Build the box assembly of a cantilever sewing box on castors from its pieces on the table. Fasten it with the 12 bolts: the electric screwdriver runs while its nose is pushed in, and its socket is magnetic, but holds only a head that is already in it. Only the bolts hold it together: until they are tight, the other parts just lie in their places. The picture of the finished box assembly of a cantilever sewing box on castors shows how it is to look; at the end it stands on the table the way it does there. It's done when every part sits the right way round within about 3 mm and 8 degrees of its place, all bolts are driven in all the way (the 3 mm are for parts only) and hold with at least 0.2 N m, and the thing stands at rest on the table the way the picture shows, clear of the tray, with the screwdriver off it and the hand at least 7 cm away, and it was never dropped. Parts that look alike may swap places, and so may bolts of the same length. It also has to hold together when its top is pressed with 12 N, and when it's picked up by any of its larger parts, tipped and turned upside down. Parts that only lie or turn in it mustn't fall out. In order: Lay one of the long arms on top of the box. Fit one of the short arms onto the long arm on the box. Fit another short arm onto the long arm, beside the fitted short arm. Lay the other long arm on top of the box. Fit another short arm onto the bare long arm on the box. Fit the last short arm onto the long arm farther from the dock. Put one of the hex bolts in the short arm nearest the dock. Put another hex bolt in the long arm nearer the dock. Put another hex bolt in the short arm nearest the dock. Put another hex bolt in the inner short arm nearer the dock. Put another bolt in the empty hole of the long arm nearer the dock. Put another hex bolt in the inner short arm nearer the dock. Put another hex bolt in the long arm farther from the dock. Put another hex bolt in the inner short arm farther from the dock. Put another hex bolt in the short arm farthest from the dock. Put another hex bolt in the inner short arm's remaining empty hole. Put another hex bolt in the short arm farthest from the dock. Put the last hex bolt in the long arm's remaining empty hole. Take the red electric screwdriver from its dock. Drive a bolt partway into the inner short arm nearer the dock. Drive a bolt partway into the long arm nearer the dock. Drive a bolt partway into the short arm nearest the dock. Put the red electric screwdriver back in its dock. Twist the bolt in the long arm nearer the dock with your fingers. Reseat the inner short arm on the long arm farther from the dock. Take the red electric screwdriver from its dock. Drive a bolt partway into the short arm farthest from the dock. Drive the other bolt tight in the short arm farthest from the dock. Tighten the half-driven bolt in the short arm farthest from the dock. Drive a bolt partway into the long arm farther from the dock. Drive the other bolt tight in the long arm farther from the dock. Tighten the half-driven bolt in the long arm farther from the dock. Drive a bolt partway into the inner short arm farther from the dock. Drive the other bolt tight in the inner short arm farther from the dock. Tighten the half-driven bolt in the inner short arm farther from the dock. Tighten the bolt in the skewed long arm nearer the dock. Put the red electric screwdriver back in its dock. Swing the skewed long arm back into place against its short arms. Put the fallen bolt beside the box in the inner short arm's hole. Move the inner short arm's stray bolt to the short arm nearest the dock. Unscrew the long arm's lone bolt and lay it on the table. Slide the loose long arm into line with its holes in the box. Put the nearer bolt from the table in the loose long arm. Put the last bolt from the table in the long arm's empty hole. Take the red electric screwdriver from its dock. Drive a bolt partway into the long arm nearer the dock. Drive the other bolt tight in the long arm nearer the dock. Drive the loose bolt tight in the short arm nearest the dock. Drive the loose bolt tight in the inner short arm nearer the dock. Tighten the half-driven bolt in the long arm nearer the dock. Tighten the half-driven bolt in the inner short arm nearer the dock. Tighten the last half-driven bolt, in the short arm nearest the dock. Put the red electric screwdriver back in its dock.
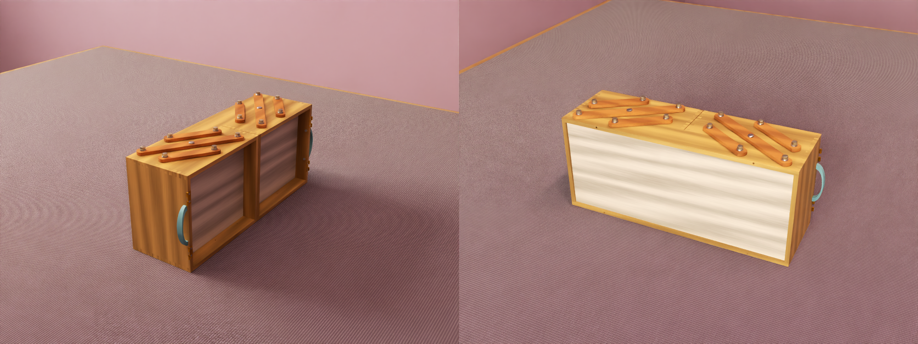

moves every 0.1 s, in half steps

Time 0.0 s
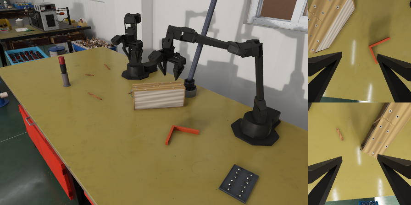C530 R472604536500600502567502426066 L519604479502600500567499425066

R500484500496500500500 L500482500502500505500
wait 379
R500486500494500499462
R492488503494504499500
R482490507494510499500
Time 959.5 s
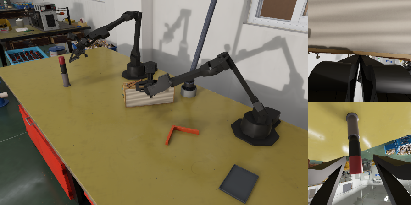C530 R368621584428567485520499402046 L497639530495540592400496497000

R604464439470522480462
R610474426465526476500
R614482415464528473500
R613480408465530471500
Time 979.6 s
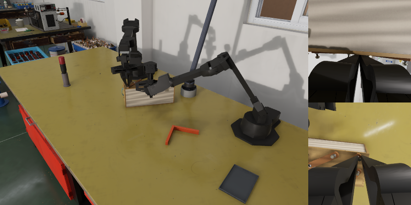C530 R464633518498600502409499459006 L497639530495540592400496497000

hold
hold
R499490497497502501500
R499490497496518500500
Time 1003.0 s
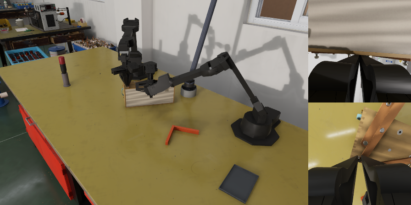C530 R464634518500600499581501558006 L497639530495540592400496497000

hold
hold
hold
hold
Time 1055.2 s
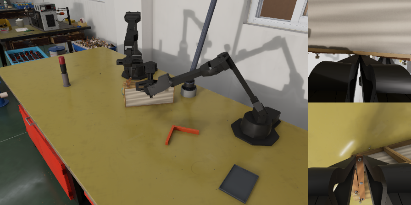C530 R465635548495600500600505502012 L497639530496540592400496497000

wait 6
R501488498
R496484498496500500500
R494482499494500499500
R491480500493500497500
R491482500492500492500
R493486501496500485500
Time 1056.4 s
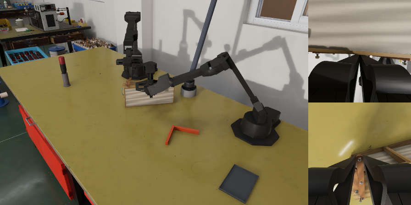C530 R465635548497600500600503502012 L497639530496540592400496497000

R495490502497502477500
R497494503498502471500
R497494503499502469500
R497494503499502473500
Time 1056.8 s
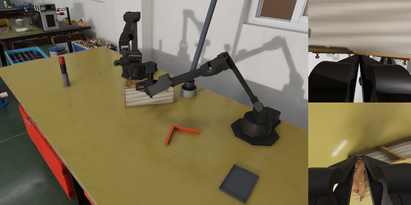C530 R465635548508600499600492503012 L497639530496540592400496497000

R497492503
R497490501497502497500
R498488499497502512500
R496488498496502524500
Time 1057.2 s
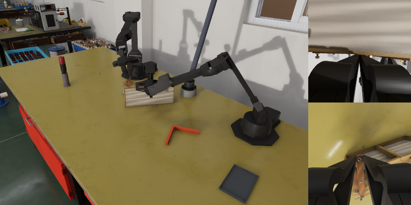C530 R465635549516599499599484502012 L497639530496540592400496497000

R497486497495502531500
R498484495495500535500
R499484493495500535500
R499484493495500535500
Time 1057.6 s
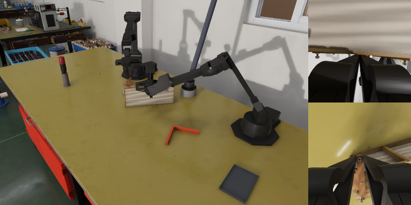C530 R465635548498600500600502501012 L497639530496540592400496497000

R498482490496500529500
R497482492496498520500
R496482494496498505500
R496482494495500491500
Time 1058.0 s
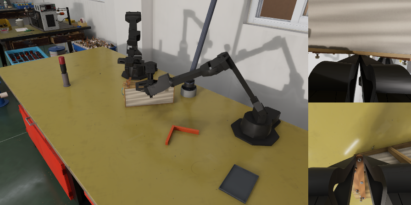C530 R464635548486599499599514502012 L497639530496540592400496497000

R497486497495500478500
R496488498496502470500
R496490500496502465500
R497492501498502464500
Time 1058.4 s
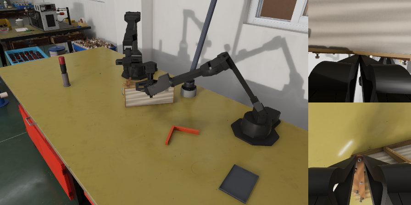C530 R465635548500600500600500503012 L497639530496540592400496497000

R497494501498502466500
R497492501498502471500
R497492501
R497488501496504494500
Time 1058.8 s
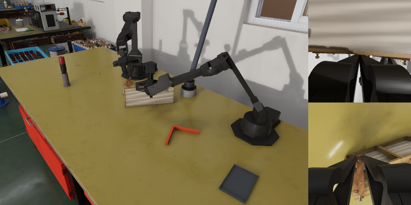C530 R465635549516599500599484503012 L497639530496540592400496497000

R496486498496502509500
R495484496495502522500
R497480492493502530500
R498476490492500532500
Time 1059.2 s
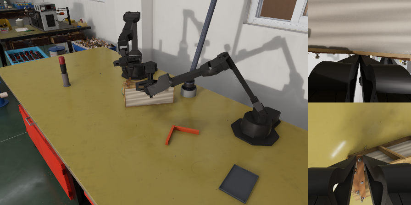C530 R465635549511599500599489502012 L497639530496540592400496497000

R499474488490500526500
R499472488491500520500
R499472488490500513500
hold
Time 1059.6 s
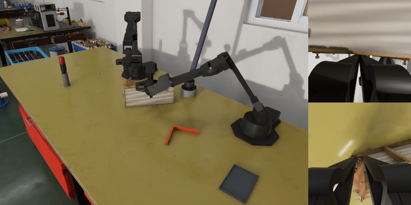C530 R465635548497600500600503502012 L497639530496540592400496497000

hold
hold
hold
hold
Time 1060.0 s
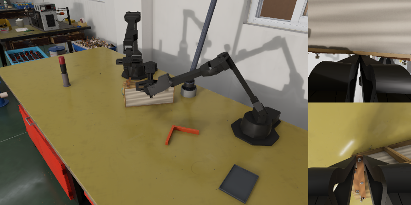C530 R464635548495600500600505502012 L497639530496540592400496497000

hold
hold
hold
hold
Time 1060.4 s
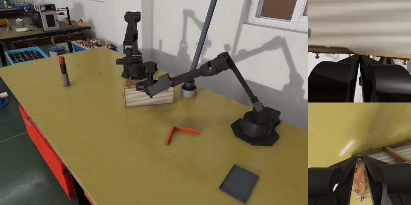C530 R464635548495600500600505502012 L497639530496540592400496497000

hold
hold
hold
hold
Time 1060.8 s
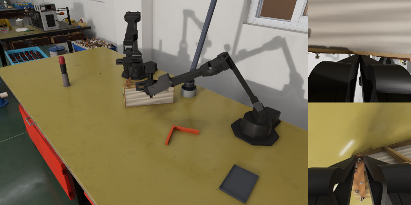C530 R464635548495600500600505502012 L497639530496540592400496497000

hold
hold
hold
hold
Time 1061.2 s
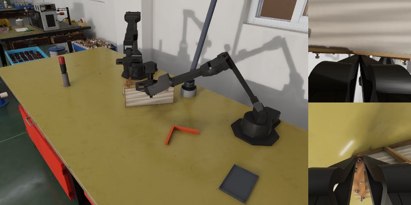C530 R464635548495600500600505502012 L497639530496540592400496497000

hold
hold
hold
hold
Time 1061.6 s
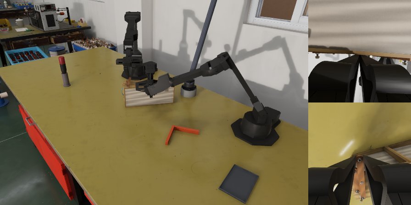C530 R464635548495600500600505502012 L497639530496540592400496497000

hold
hold
hold
hold
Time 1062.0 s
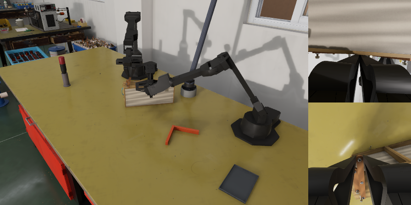C530 R464635548495600500600505502012 L497639530496540592400496497000

hold
hold
hold
hold
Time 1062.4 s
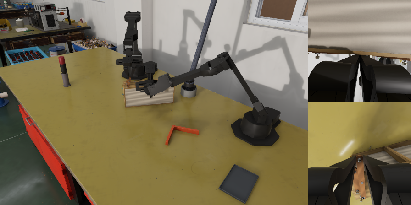C530 R464635548495600500600505502012 L497639530496540592400496497000

hold
hold
hold
hold
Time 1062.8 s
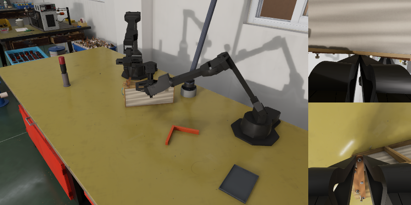C530 R464635548495600500600505502012 L497639530496540592400496497000

hold
hold
hold
hold
